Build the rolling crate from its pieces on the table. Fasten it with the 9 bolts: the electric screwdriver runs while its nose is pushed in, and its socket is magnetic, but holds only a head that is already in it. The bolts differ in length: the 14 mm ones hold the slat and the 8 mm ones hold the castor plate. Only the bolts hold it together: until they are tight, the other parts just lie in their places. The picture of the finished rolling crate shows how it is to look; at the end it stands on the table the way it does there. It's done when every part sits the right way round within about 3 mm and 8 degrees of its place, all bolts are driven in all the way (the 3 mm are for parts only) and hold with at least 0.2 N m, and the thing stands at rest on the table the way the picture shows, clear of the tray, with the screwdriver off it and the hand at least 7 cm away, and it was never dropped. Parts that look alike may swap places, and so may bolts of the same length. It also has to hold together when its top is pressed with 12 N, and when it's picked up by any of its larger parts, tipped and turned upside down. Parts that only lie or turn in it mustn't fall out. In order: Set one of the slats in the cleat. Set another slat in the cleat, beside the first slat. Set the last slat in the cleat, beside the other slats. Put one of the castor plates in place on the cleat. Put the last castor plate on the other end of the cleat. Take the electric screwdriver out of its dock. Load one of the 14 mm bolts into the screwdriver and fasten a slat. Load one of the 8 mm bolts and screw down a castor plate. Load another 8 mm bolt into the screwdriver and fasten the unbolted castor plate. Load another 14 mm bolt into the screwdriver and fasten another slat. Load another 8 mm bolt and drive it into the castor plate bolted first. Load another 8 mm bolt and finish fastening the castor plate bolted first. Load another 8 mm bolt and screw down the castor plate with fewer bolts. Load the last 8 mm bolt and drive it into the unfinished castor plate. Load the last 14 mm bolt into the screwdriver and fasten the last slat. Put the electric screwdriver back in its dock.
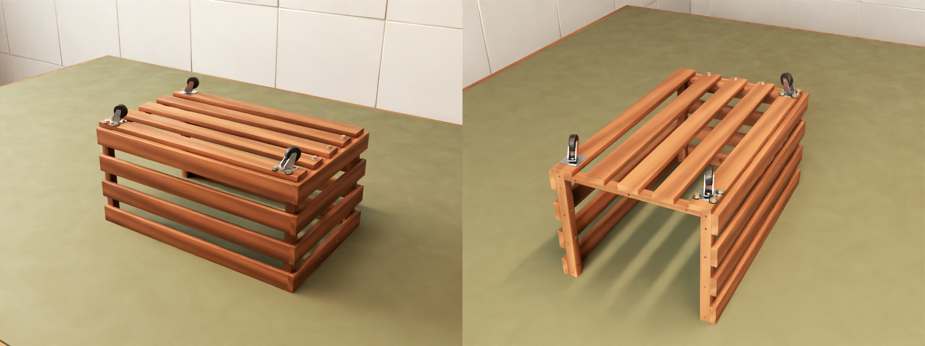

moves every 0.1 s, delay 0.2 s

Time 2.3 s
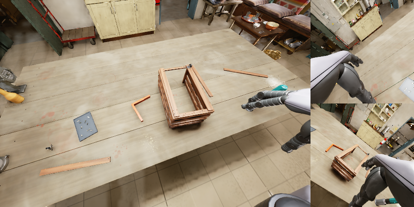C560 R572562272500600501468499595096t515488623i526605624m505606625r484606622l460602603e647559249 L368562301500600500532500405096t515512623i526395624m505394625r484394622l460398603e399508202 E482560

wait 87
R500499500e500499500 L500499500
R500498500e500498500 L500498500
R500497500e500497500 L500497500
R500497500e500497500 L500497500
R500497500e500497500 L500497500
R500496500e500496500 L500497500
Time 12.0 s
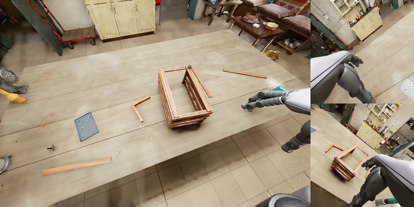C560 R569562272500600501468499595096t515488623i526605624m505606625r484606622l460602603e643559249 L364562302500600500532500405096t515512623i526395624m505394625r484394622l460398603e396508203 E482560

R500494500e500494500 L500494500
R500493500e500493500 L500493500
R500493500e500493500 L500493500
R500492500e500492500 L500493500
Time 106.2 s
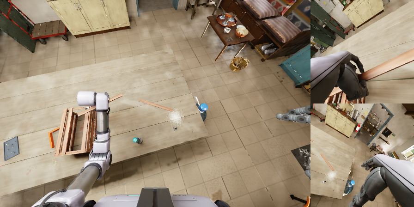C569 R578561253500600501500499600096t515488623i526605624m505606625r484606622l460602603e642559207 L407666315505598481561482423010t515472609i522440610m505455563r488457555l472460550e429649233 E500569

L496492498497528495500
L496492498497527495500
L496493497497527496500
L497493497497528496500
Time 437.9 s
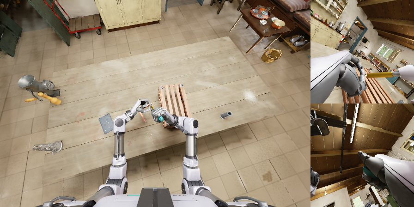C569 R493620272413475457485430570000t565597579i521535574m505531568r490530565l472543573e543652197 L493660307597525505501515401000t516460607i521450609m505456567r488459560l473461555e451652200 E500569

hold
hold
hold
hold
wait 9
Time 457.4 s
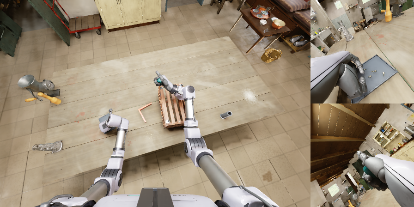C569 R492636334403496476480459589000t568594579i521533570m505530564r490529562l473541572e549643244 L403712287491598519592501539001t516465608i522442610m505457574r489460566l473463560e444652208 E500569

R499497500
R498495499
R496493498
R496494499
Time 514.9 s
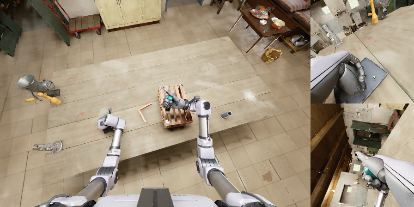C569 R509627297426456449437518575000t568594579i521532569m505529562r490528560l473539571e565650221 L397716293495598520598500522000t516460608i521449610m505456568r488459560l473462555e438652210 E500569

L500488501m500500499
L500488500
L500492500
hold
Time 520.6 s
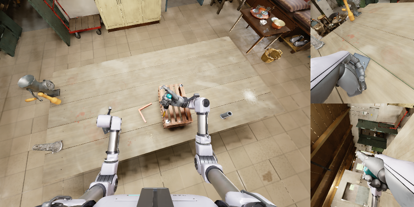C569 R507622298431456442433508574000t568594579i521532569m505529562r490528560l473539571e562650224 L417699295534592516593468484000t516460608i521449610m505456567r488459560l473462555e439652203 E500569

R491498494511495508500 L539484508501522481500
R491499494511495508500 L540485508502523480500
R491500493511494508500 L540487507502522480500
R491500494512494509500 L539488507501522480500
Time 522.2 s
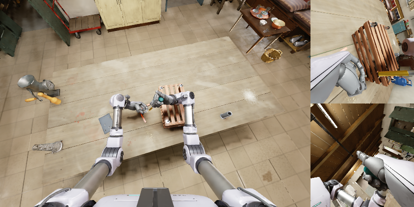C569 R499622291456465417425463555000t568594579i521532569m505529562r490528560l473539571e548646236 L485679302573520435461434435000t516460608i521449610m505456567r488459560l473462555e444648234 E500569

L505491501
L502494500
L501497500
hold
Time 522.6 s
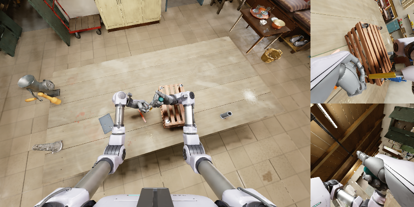C569 R499622291456465417425463555000t568594579i521532569m505529562r490528560l473539571e548646236 L489674302572518433457436436000t516460608i521449610m505456567r488459560l473462555e447647237 E500569

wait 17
L500499500
L500497499
L500496499
R500500500 L500497500
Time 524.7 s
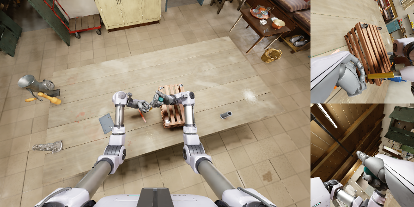C569 R499622291456466417425463555000t568594579i521532569m505529562r490528560l473539571e548646236 L489674302572518433457436436000t516460608i521449610m505456567r488459560l473462555e447647237 E500569

L501497501
hold
hold
L500499500
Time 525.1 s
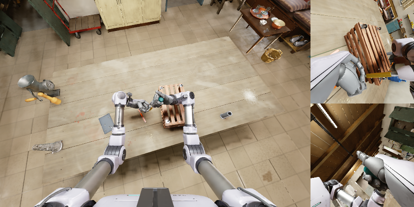C569 R499623291456466417425463555000t568594579i521532569m505529562r490528560l473539571e548646236 L489673302572518433457436436000t516460608i521449610m505456567r488459560l473462555e447647236 E500569

L500498501
L501498501
R499500500500501500500 L501498500
R498499501498505500500 L500498500502496500500t501498498
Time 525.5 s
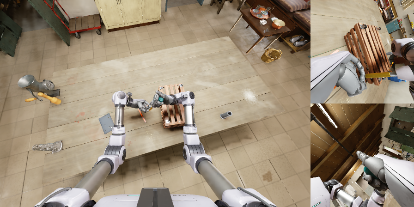C569 R499622291456466417426463555000t568594579i521532569m505529562r490528560l473539571e548646236 L489672302572518433457436436000t516460609i521449610m505456567r488459560l473462555e447647236 E500569

R497499502497508500500 L499499499503491500500
R497499501497510500500 L499500498504489500500
R497499502496511500500 L499500499504489500500
R497499502496511500500 L500500499504490500500
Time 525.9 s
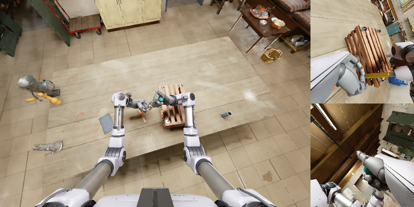C569 R498622291451464421429464561000t568594579i521532569m505529562r490528560l473539571e548647234 L489672302576520438461437432000t516460608i521449610m505456567r488459560l473462555e447648233 E500569

R497499503496510500500 L500500499504490500500
R498498503496510500500 L500499499503490500500
R498498503496510500500 L500499499503489500500
R498499503497511499500 L500499499504489500500
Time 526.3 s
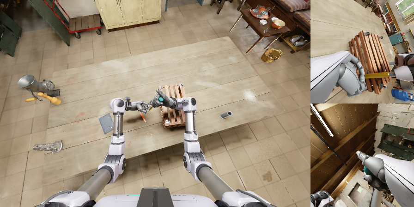C569 R496622293439460432440468573000t568594579i521532569m505529562r490528560l473539571e548649227 L489672302584524452472442423000t516460608i521449609m505456567r488459560l473462555e447650224 E500569

R498499503497511499500 L500500499504490499500
R498499503496511500500 L500500499504490499500
R498499503496510500500 L500500498504490500500
R498499502497510500500 L500500498504489500500
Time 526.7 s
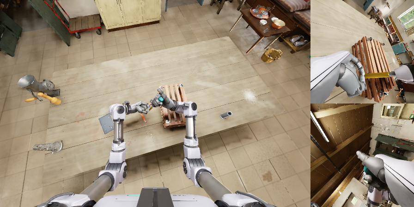C569 R495621295429456445452472583000t568594579i521532569m505529562r490528560l473539571e547651220 L490672303591525467485446417000t516461608i521449610m505456567r488459560l473462555e449652216 E500569

R498499502497509499500 L501499499503490500500
R499500501498506499500 L500499499
R500500501500502500500
hold
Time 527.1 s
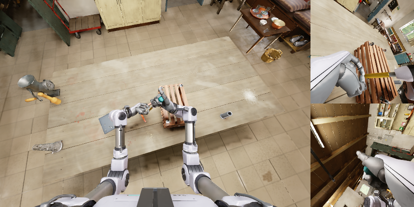C569 R494621296422453458464477591000t568594579i521532569m505529562r490528560l473539571e545652213 L490672302595527482497451413000t515461608i521449609m505456567r488459560l473462555e453652207 E500569

hold
L500501500
L500502500
L499503500
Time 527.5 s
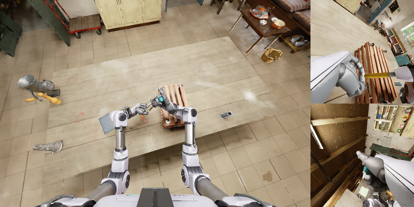C569 R494621296422453459466477591000t568594579i521532569m505529562r490528560l473539571e545652212 L490672302595527483498451413000t515461608i521449610m505456567r488459560l473462555e453652207 E500569

L498505500i500502499
L497508500
L497508500
L498505500
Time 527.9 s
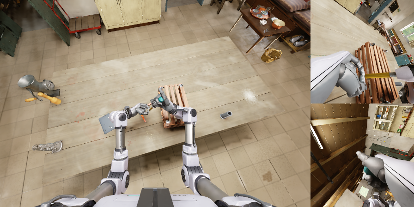C569 R494621296422453459466477591000t568594579i521532569m505529562r490528560l473539571e545652212 L490673302595527483498451413000t516461608i521449610m505456567r488459560l473462555e453652207 E500569

L499502500t500498499
hold
hold
hold
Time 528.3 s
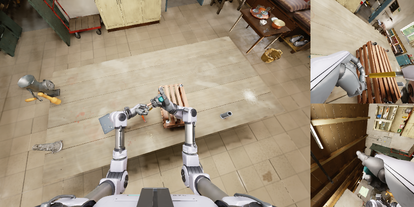C569 R494621296422453459466477591000t568594579i521532569m505529562r490528560l473539571e545652212 L489675302595527483498451413000t516460608i521450609m505456567r488459560l473462555e451652207 E500569

hold
Li500502499
hold
hold
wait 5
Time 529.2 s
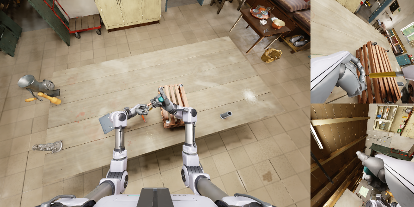C569 R494621296422453459466477591000t568594579i521532569m505529562r490528560l473539571e545652212 L489675302595527483498451413000t516460608i521450609m505456567r488459560l473462555e451652207 E500569

hold
hold
hold
hold
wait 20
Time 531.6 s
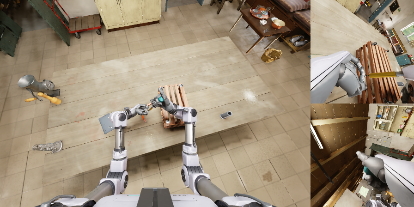C569 R494621296422453459466477591000t568594579i521532569m505529562r490528560l473539571e545652212 L489675302595527483498451413000t516460608i521450609m505456567r488459560l473462555e451652207 E500569

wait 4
L499501500t500498500i500501499m500500501
R500498500 L497502500t500501500i500497500m500500503r500500502l500500501
R502495499500499499500 L495500499499501499500t500504500i501493500m500500506r500501505l500501504
R505491496500498498500 L496494496496503496500t500506501i501492501m500500506r500501505
R512488491501496496500 L499484492493506492500l500501503
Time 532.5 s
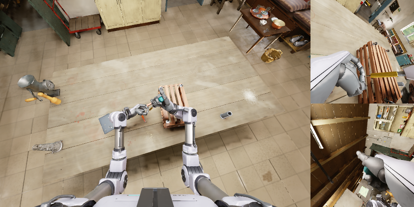C569 R494620296422453459466477591000t568594579i521532569m505529562r490528560l473539571e545652212 L488676302595527483498451413000t516460608i521449609m505457569r489459561l473462555e451652207 E500569

R520485485502492493500 L503473487489509488500
R527484479503489490500 L507465483487511485500i500499500
R532484474503486488500 L511460480485513483500
R535489471503484487500 L513458478483514482500
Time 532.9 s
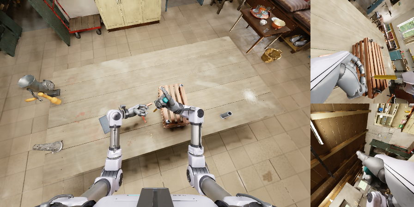C569 R501615291422460452457479588000t568594579i521532569m505529562r490528560l473539571e552652211 L488667298595511471483442421001t516465609i522442610m505457574r489460566l473463559e445652208 E500569

R534497472503485488500 L514457478483515481500
R530508475503486490500 L513457478483515480500
R524519480503488492500 L512458478483515481500
R519524485502491493500 L513457476482516480500
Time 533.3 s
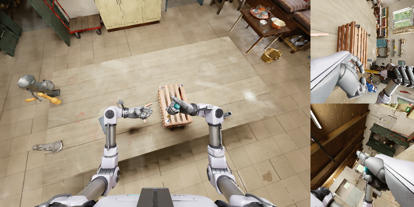C569 R515613278428476435436486576000t568594579i521532569m505529562r490528559l473539571e576649212 L493648287586478454452433442002t516466609i522442610m505456574r489460566l473463559e440652212 E500569

R512524491502494496500 L515458475482516480500
R506520495501496498500 L514462476483515481500
R502515499 L513465478484513482500
R501510500 L512471481486511485500
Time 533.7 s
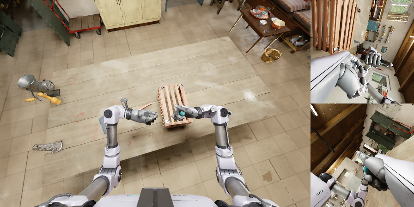C569 R522623272435483426427490567000t568594579i521532569m505529562r490528559l473539571e586646211 L498628277564444448425439473002t516466609i522442610m505456574r489460566l473463559e442652212 E500569

R500505500 L509481487491508490500
R500502500 L505488492495505493500
L502495497
R500500500 L501499499499501499500
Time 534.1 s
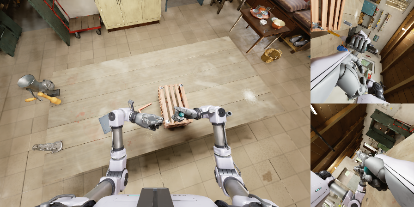C569 R523627272435483426426491567000t568594579i521532569m505529562r490528559l473539571e584647211 L502617270545424452412452494002t516466609i522442610m505456574r489460566l473463559e451652209 E500569

hold
hold
hold
hold
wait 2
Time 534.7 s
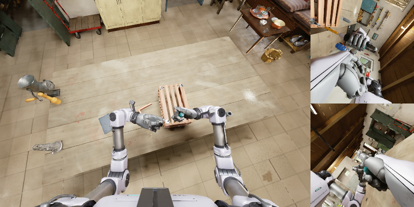C569 R523627272435483426426491567000t568594579i521532569m505529562r490528559l473539571e584647211 L502616269542423453411454496002t516466609i522442610m505456574r489460566l473463559e453652208 E500569

hold
hold
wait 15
R501501501
R502502501
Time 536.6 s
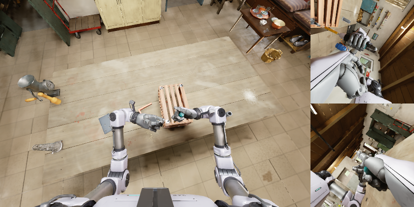C569 R523627272435483426426491567000t568594579i521532569m505529562r490528559l473539571e584647211 L502616269542423453411454496002t516466609i522442610m505456574r489460566l473463559e453652208 E500569

R501502501
R500501500
R500501500
hold
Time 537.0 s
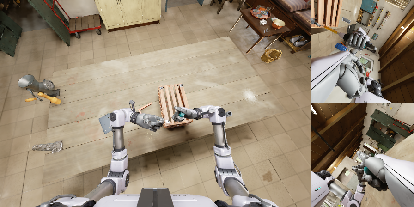C569 R523628272435483426426491567000t568594579i521532569m505529562r490528559l473539571e584647211 L502616269542423453411454496002t516466609i522442610m505456574r489460566l473463559e453652208 E500569

hold
R500501500
hold
R500501500
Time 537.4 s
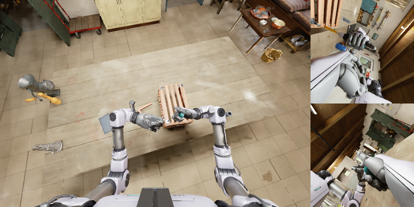C569 R523628272435483426426491567000t568594579i521532569m505529562r490528559l473539571e584647211 L502616269542423453411454496002t516466609i522442610m505456574r489460566l473463559e453652208 E500569

R500502500
R500502500
R499502500
R500503501
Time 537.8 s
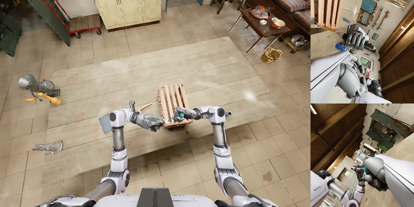C569 R523629272435483426426491567000t568594579i521532569m505529562r490528559l473539571e584647211 L502616269542423453411454496002t516466609i522442610m505456574r489460566l473463559e453652208 E500569

R500503501
R500503500
R500502500
R500499500
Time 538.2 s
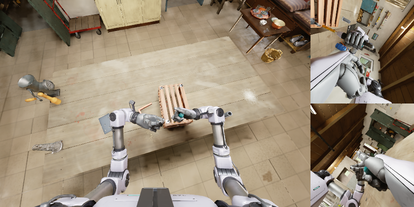C569 R523630272435483426426491567000t568594579i521532569m505529562r490528560l473539571e583647211 L502616269542423453411454496002t516466609i522442610m505456574r489460566l473463559e453652208 E500569

hold
hold
hold
hold
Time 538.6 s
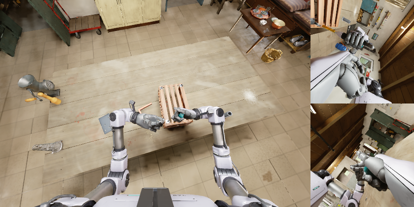C569 R523630272435483426426491567000t568594579i521532569m505529562r490528560l473539571e583647211 L502616269542423453412454496002t516466609i522442610m505456574r489460566l473463559e453652208 E500569

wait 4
R500500501
R500500502
R499500501
R499500499
R500500498501500500500
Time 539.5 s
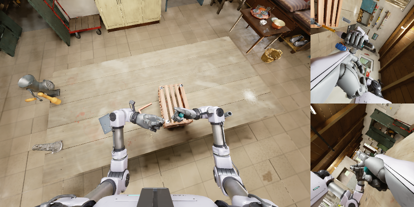C569 R523630272435483426426491567000t568594579i521532569m505529562r490528560l473539571e583647211 L502616269542423453411454496002t516466609i522442610m505456574r489460566l473463559e453652208 E500569

hold
R501499500501500500500
R502499501
hold
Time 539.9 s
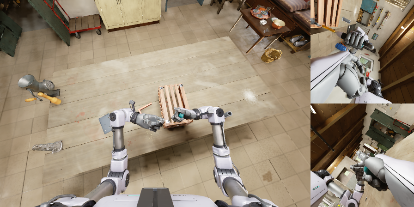C569 R523630272435483426426491567000t568594579i521532569m505529562r490528559l473539571e583647211 L502616269542423453411454496002t516466609i522442610m505456574r489460566l473463559e453652208 E500569

R500500502i500501495
hold
R499500500
hold
